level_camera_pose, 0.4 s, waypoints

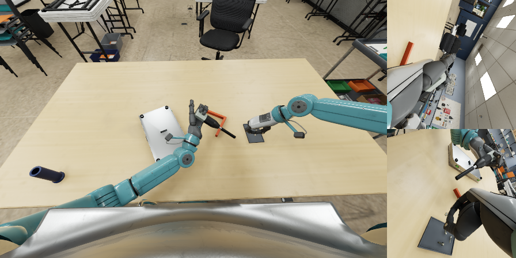R 278 533 317, 16 98 9, -98 14 17, 0, tips 18 37 106, 20 49 108, 7 45 63. L 52 379 354, 48 -79 38, -10 -48 -87, 0, tips 66 -95 80, 22 -46 80, 5 -43 77. Base. Head -1 58. Camera 1370, 0 85 53, 100 0 0
R569633329516598509402514517000t500500500i500500500m500500500 L513595338548421538490452413000t500500500i500500500m500500500 B500500500 E500500

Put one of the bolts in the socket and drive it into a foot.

R564634327511599509411505546000t501508496i502491493 L513594339548421539490451413000t498499500i500501495m500500494
